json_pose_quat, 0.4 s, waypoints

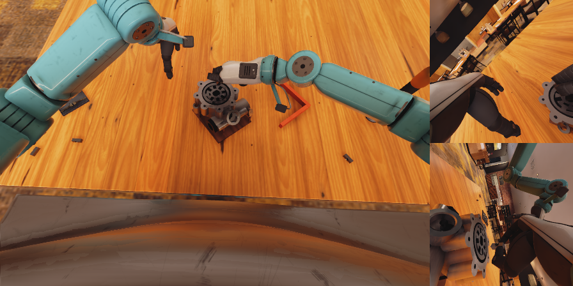R 512 10 147, 51 47 -72, -23 88 41, 0, tips 18 35 106, 19 54 108, 6 45 63. L 529 132 194, 0 1 -100, -100 0 0, 80, tips 15 1 125, 24 -94 126, 6 -94 125. Base. Head 3 66. Camera 122 3 594, 40 2 -92, 4 -100 0
{"right": {"position": [0.512, 0.010, 0.147], "rotation": [0.286, -0.050, 0.927, 0.238], "gripper": 0.000, "thumb": [0.018, 0.035, 0.106], "index": [0.019, 0.054, 0.108], "middle": [0.006, 0.045, 0.063]}, "left": {"position": [0.529, 0.132, 0.194], "rotation": [0.004, -0.708, 0.706, 0.002], "gripper": 0.080, "thumb": [0.015, 0.001, 0.125], "index": [0.024, -0.094, 0.126], "middle": [0.006, -0.094, 0.125]}, "base": [0.000, 0.000, 0.000], "head": [0.044, 1.159]}

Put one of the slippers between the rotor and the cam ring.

{"right": {"position": [0.517, 0.022, 0.135], "rotation": [0.290, -0.047, 0.924, 0.244], "thumb": [0.019, 0.039, 0.105], "index": [0.020, 0.050, 0.106], "middle": [0.006, 0.044, 0.063]}, "left": {"position": [0.529, 0.132, 0.195], "rotation": [0.003, -0.708, 0.706, 0.002], "index": [0.024, -0.094, 0.125]}}
